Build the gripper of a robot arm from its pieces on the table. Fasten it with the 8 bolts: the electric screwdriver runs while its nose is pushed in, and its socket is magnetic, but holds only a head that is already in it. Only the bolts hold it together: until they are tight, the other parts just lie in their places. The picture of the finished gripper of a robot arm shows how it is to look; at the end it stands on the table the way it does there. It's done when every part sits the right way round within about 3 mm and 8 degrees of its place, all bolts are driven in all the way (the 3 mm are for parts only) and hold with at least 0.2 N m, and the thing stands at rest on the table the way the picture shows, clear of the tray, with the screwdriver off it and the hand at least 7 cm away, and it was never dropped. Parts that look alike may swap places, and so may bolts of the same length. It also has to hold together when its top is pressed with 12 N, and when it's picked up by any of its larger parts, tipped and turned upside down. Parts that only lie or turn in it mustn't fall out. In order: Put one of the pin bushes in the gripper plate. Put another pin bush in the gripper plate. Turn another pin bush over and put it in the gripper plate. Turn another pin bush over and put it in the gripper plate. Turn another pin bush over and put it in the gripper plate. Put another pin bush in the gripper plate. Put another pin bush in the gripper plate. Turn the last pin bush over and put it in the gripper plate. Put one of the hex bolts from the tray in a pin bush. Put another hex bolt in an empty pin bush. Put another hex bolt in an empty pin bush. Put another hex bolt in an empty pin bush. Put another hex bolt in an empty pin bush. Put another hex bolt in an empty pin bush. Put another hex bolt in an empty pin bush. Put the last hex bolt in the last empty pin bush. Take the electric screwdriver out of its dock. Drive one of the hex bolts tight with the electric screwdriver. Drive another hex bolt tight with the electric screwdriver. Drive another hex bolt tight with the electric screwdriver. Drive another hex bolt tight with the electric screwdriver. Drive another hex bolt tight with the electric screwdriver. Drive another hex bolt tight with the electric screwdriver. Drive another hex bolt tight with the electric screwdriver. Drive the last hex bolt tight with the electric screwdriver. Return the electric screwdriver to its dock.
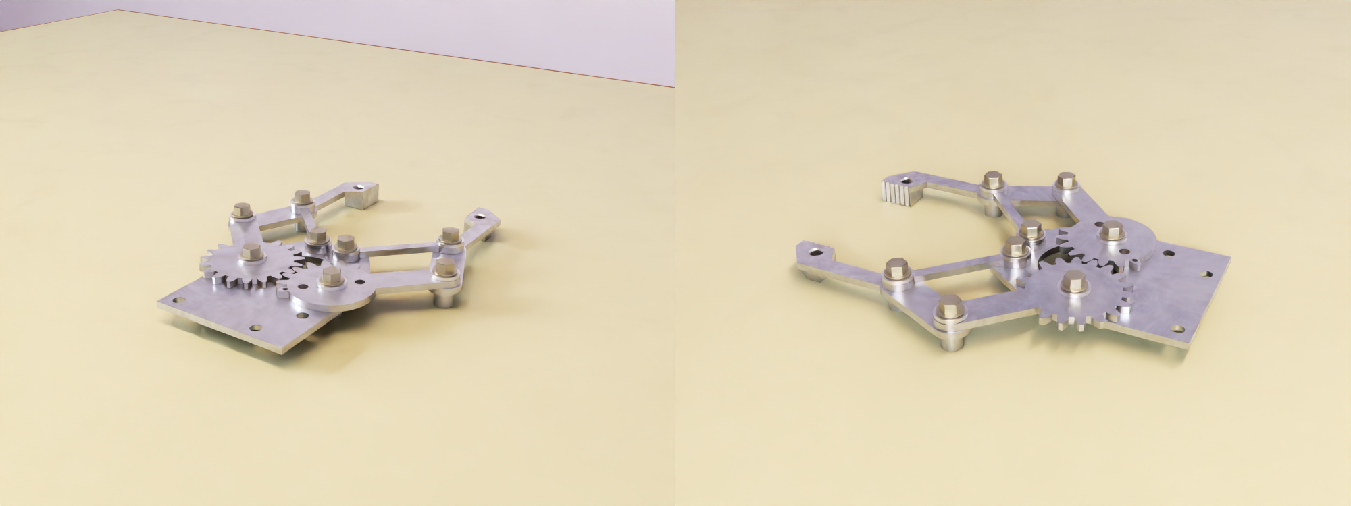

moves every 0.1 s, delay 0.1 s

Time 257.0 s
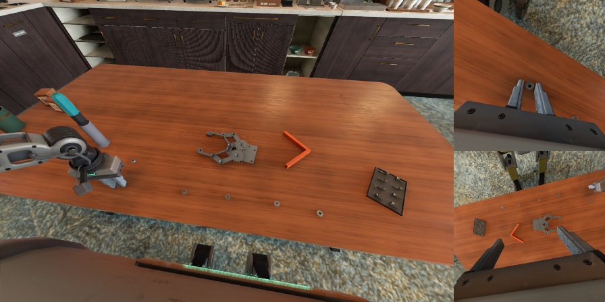C552 R522503301500600499401500515110e581482277 L407619306500600500401500489023e371529254 E508552

L500501499
hold
hold
L500500500500500500477
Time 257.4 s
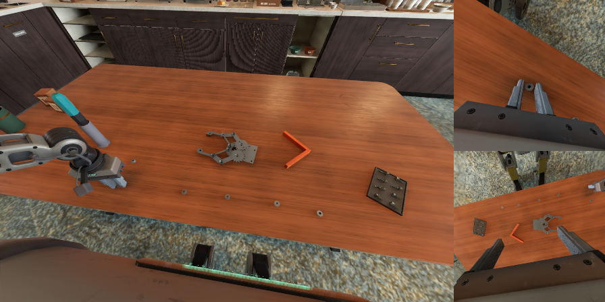C552 R522503301500600499401500515110e581482277 L407619306500600500401500489023e371529254 E508552

hold
hold
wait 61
L500498500
L500489500
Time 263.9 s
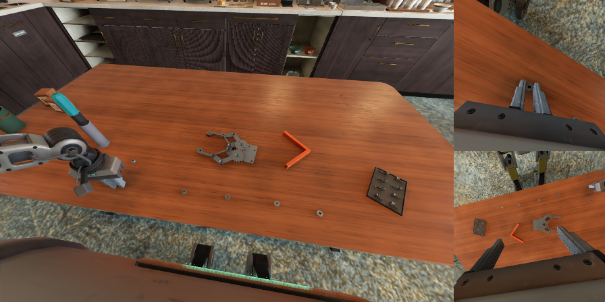C552 R522503301500600499401500515110e581482277 L407619306500600500401500489016e371529254 E508552

L502478501
L507468504
L515465509
L528474516
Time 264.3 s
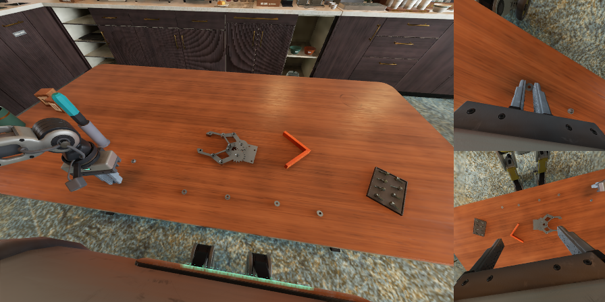C552 R522503301500600499401500515110e581482277 L410606308500600500401500489016e370529252 E508552

L539485523
L544495527
L545500528
L545501527
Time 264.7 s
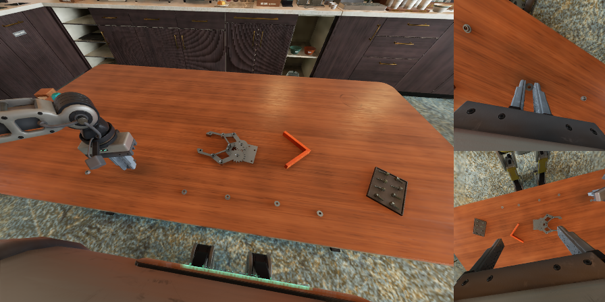C552 R522503301500600499401500515110e581482277 L426603317499600500401499489016e377526273 E508552

L544500526501500499500e527494546
L544500526
L545501526
L545501526
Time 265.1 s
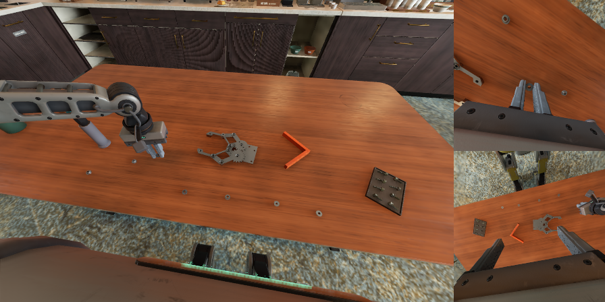C552 R522505301499600499401500515110e582482277 L445604328500600500401500489016e391526292 E508552

L545500525
L545500525
L545500525e542500527
L545501524
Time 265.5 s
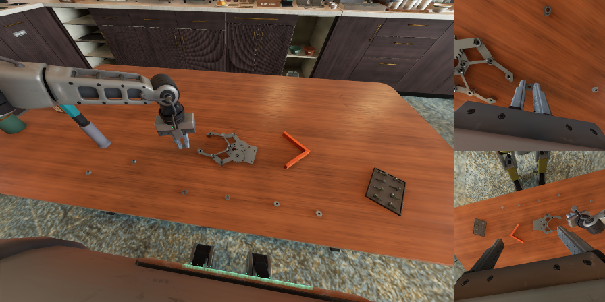C552 R522505301500600499401500515110e582482277 L468604340500600500401500489016e409527306 E508552

L545501524
L544502524
L543502525
L544501526
